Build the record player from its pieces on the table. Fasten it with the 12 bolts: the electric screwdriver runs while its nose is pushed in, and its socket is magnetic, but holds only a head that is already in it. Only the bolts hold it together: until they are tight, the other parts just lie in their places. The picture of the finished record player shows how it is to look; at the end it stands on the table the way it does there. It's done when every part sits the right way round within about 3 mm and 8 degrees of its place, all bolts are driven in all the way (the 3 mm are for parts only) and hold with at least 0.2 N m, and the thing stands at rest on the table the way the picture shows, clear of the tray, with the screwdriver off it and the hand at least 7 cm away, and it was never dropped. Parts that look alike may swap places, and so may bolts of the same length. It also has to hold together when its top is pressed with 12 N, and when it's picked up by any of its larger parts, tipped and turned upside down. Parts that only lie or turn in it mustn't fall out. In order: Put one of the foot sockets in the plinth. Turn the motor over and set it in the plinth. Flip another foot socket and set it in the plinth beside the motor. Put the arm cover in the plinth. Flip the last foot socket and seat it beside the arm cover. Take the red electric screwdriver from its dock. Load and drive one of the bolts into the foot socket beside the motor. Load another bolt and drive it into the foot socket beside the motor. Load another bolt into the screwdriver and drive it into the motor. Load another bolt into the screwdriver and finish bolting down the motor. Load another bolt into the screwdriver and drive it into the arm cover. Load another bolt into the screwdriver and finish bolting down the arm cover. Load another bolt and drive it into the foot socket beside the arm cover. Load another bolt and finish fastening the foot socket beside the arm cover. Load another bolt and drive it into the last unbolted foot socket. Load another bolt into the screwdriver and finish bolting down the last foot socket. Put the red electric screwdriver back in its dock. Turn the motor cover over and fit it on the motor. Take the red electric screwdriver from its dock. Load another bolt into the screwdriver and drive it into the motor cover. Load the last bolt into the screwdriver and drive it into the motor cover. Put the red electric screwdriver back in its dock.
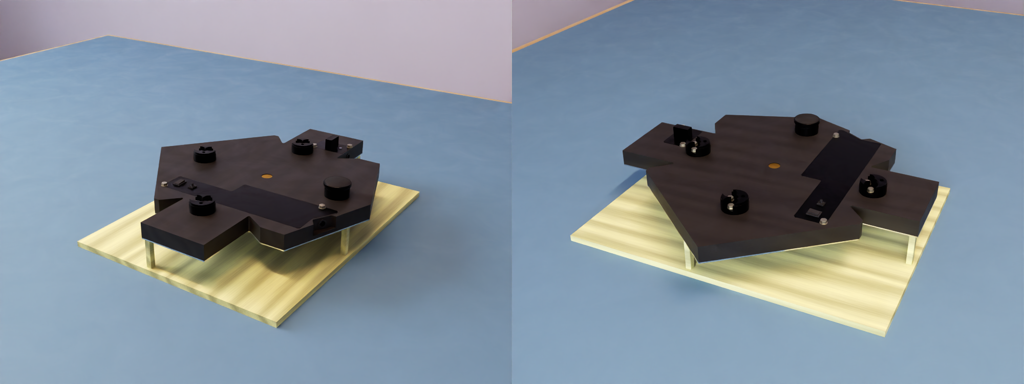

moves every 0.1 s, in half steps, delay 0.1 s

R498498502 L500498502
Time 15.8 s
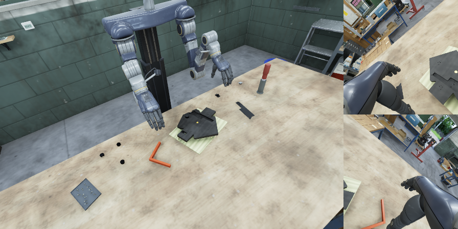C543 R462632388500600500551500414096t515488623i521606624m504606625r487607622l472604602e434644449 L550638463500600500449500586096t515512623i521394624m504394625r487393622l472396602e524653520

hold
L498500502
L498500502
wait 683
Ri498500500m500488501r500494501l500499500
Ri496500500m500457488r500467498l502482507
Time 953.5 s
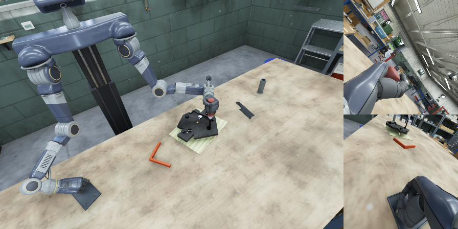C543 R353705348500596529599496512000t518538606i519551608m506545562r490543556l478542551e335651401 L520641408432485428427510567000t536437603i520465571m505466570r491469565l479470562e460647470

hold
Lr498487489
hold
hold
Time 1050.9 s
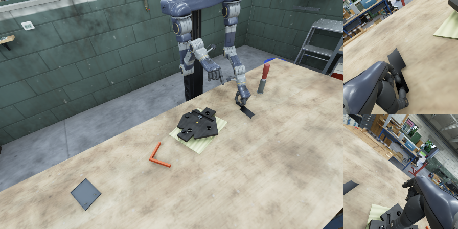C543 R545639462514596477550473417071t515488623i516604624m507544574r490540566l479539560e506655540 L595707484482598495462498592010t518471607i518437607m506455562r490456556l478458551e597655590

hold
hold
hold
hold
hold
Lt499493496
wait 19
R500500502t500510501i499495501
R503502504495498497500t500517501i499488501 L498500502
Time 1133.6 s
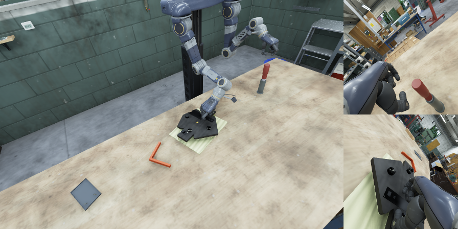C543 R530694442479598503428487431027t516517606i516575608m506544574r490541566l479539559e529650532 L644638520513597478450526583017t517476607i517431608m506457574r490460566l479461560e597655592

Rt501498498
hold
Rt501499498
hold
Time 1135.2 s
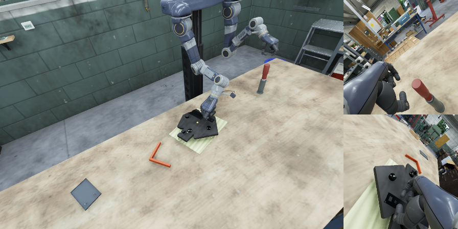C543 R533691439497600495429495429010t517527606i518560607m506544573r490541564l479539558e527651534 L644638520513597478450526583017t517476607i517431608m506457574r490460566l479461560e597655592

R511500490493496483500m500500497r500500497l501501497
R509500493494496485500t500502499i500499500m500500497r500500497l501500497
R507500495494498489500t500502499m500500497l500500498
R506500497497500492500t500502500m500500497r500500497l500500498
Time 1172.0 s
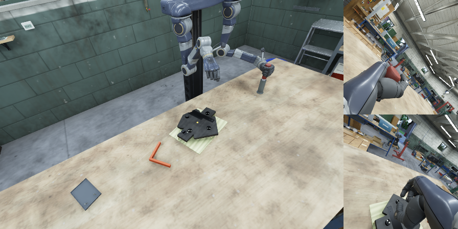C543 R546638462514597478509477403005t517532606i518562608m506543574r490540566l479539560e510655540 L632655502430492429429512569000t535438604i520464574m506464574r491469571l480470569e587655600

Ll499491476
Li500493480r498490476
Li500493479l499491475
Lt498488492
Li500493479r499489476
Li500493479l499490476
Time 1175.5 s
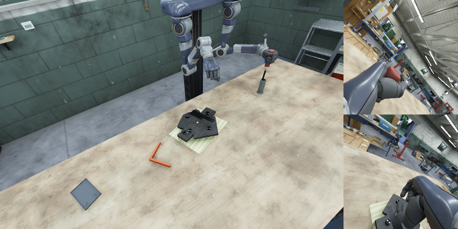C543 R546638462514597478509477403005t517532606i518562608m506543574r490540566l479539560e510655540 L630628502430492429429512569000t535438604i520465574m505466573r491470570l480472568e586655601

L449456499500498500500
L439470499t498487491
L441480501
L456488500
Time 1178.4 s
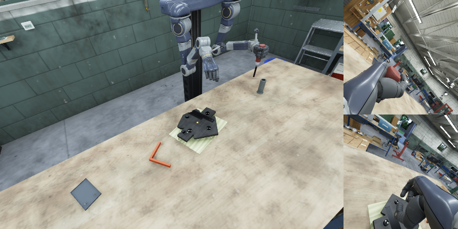C543 R542638459514597478509476403005t517532606i518562608m506543574r490540566l479539560e504655536 L611620499431491429428512568000t535438604i520465573m505466573r491470570l480472567e574653605

Lt498488492 B503465500
B504460500
B504455500
B504450499
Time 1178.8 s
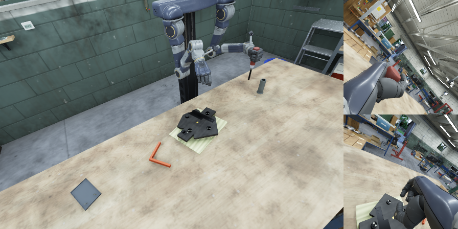C543 R529638449514597478509477403005t517532606i518562608m506543574r490540566l479539560e490655526 L598620490431491429428512568000t535437604i520465573m505466573r491470570l480472567e560653595

B504446499
B505442500
L496496501 B505438500
B506435500
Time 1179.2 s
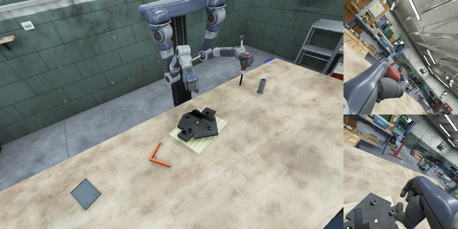C543 R508638435514597478509477403005t517532606i518562608m506543574r490540566l479539560e469655511 L577620475431491429428512568000t535437604i520465573m505466573r491470570l480472567e539653580

B506433499
B506432499
Lt499488492 B506430500
B506430500
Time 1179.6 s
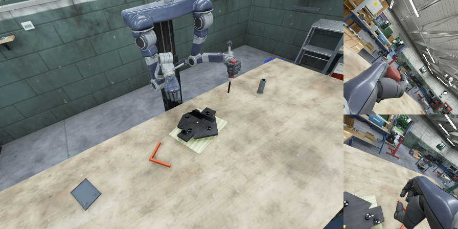C543 R484638417514597478509477403005t517532606i518562608m506543574r490540566l479539560e445655493 L553620457430491429428512569000t535437604i520465573m505466573r491470570l480472567e515653562

Lm499491477 B505430499
Ll498489480 B505430499
B506431500
B506434500
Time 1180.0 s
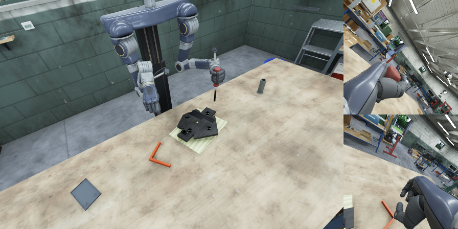C543 R458638399514597478508477403005t517532606i518562608m506543574r490540566l479539560e419655475 L527620439430491429428512569000t536437603i520465573m505466573r491470570l480472567e489653544

B506437500
B505439500
R501498504 B505442500
B505447499
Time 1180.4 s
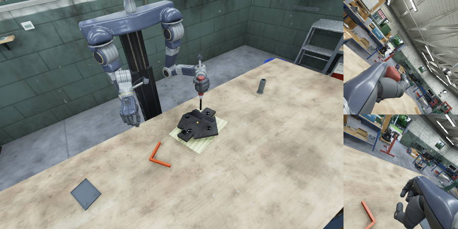C543 R435638382514597478508477403005t517532606i518562608m506543574r490540566l479539560e397655459 L505620422430491429428512569000t536437603i520465573m505466573r491470570l480472567e467653528

Lm500491477 B504451499
B503456500
B503461500
B503467500
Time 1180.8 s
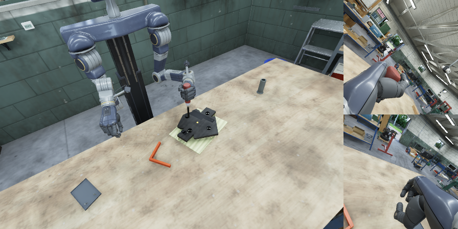C543 R418638370514597478508477403005t517532606i518562608m506543574r490540566l479539560e381655448 L487620410430491429428512569000t536437603i520465573m505466573r491470570l481472567e451653516

B503473500
B502479500
B501485500
B501492500
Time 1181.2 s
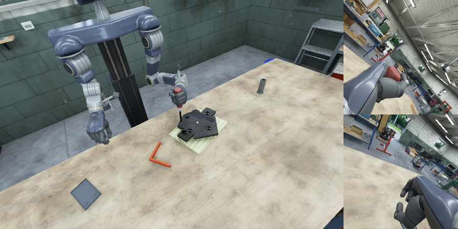C543 R409638363514597478508477403005t517532606i518562608m506543574r490540566l479539560e373655442 L478620403430491429428512569000t536437603i520465573m505466573r491470570l481472567e443653511

Lr498489476
hold
hold
Ll498489481
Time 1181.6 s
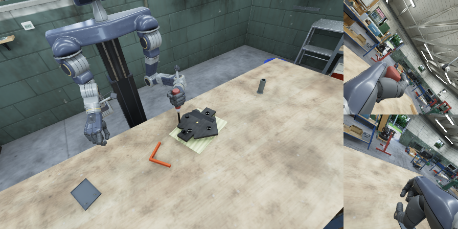C543 R408638363514597478508477403005t517532606i518562608m506543574r490540566l479539560e373655442 L478620403430491429428512569000t536437603i520465573m505466573r491470570l481472567e443653510

hold
hold
hold
hold
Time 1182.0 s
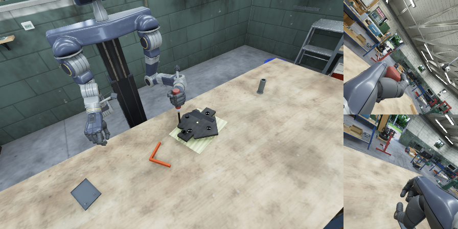C543 R408638363514597478508477403005t517532606i518562608m506543574r490540566l479539560e373655442 L477620403430491429428512569000t536437603i520465573m505466573r491470570l480472567e443653510

Lt498489493
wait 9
Lt497489493
hold
hold
hold
Lr499488476
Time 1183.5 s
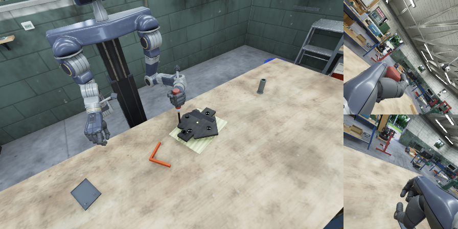C543 R408638363514597478508477403005t517532606i518562608m506543574r490540566l479539560e373655442 L477620403430491429428512569000t536437603i520465573m505466573r491470570l480472567e443653510

hold
Lt498489493
hold
hold
hold
Ll497489482
hold
hold
Lt499489493
hold
Ll498489481
hold
hold
hold
hold
hold
Lt498489493
hold
Lr498488476
hold
Lm499491477
hold
hold
Ll499489481
hold
hold
Lm500491477l498489480
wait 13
Li501493478
R496500501t500502500i500499500
R489500494502500500500t500502499i500497499m500500499r500500499l500500499 Lt497489493
R477498483504502501500t500504498i500496498m500500497r500500497l500500497
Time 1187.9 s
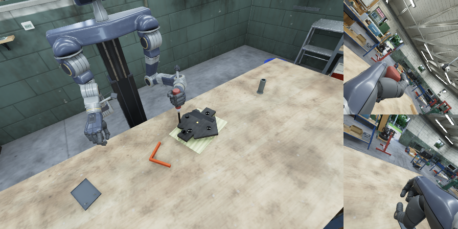C543 R408638363514597478508477403004t518533606i518562608m506543574r490540566l479539560e373655441 L477620403430491429428512569000t536437603i520465573m505466573r491470569l480472567e443653510

R461500469506504501500m500500497l501500497 Ll498489481
R445502456508506501500i500497499m500500497r500500497
R430502448510506502500m500500497r500500497l501501498
R423502443511508504500t500501500m500500497l500500498 Lt498489493
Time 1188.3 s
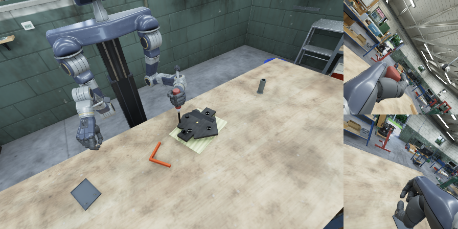C543 R398639355512598483505483402000t518537604i519558606m506543570r490540563l479539557e381653434 L477620403430491429428512569000t535437603i520465573m505466573r491470569l480472567e443653510

R424504440511508504500t500501500i500499500m500500497r500500497l500500498
R431512443510508502500t500502500i500498500m500500497r500500497l500500498
R445532456510508502500t500498502i500502502m500500503r500500503l500500502
R459554468508506503500
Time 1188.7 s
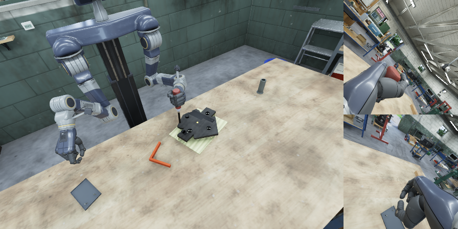C543 R382641342509599492500492400000t518538605i519556606m506543567r490540560l479540554e386650422 L477620403430491429428512569000t536437603i520465573m505466573r491470569l480472567e443653510

R475576481507504503500
R486592490507506503500m500500502r500500502l500500502
R491598491506506501500m500501504r500500502l500500502 Li500493479
R488600490504504501500r500500502
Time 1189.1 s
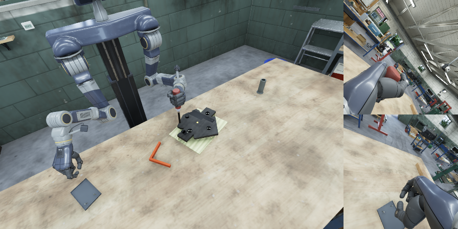C543 R377659337507600498496498400001t517535606i519559608m506543571r490540564l479540557e381653429 L477620403430491429428512569000t536437603i520465573m505466573r491470569l480472567e443653510

R484600490505504503500l500500502
R485598492507506503500
R487596494506506501500
R487594494506504501500
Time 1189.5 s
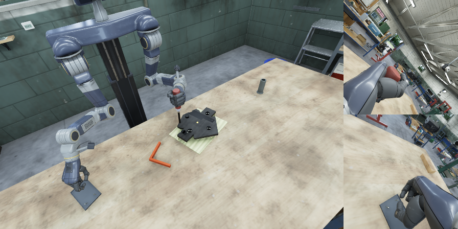C543 R374681335505600503493504400001t517535606i519559608m506544574r490540566l478539560e377654433 L477620403430491429428512569000t536437603i520465573m505466573r491470569l480472567e443653510

R491586495504504501500
R497572494502504502500
R497550496502502502500
R496530499
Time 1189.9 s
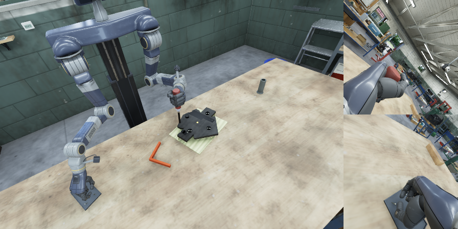C543 R373700334505600507490508401001t517535606i519559608m506544575r490540566l478539560e377654433 L477620403430491429428512569000t536437603i520465573m505466573r491470569l480472567e443653510

R496512501 Lt499489493r499488476
R498502502
hold
Ll497490480
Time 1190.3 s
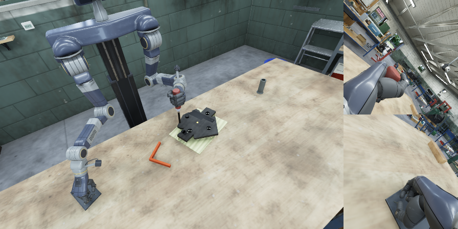C543 R372702333504600507490508401001t517535606i519559608m506544575r490540566l478539560e376654433 L477620403430491429428512569000t536437603i520465573m505466573r491470569l480472567e443653510

hold
hold
hold
hold
Lt498489493l498489480
hold
hold
Ll498489480
hold
hold
Lt497489493
hold
Lr498488476
Ll499489480
hold
hold
hold
Ll498489480
hold
hold
hold
hold
hold
hold
Lt498489493l498489481
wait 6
R501502504
R501508504
R503516504
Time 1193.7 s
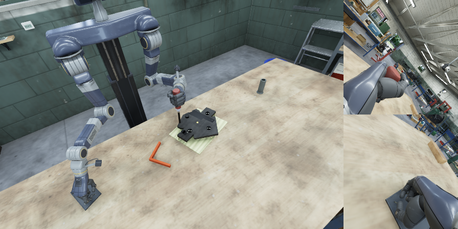C543 R373703334504600507490507401001t517535606i519559608m506544575r490540566l478539560e376654434 L477620403430491429428512569000t536437603i520465573m505466573r491470569l480472567e443653510

R501520504502500500500
R501518504
R499510504 Lt499489493
R499504504
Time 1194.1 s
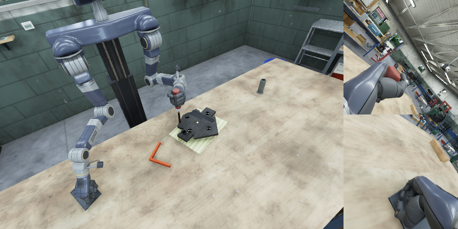C543 R373707334505600508490509401001t517535606i519559608m506544575r490540566l478539560e376654434 L477620403430491429428512569000t536437603i520465573m505466573r491470569l480472567e443653510

hold
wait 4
R500500502i499499499 Lt498489493
R500502502
R500504502
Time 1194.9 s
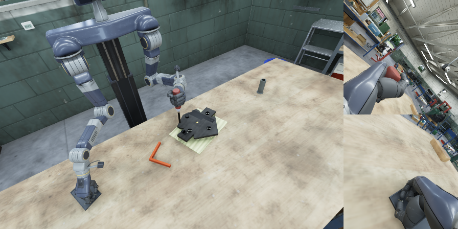C543 R373707334505600508490508401001t517535606i518559608m506544575r490540566l478539560e376654434 L477620403430491429428512569000t536437603i520465573m505466573r491470569l480472567e443653510

R500504502
R500506502
Ri500501501
R501508504
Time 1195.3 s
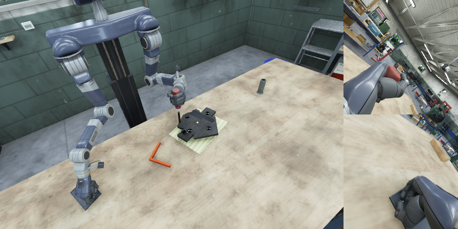C543 R373708334505600507490508401001t517535606i519558607m506544575r490540566l478539560e376654434 L477620403430491429428512569000t536437603i520465573m505466573r491470569l480472567e443653510

Lt497489493
Ri499502502
R501506504
Rt500504500i500497502
hold
Rt500504500i500497501
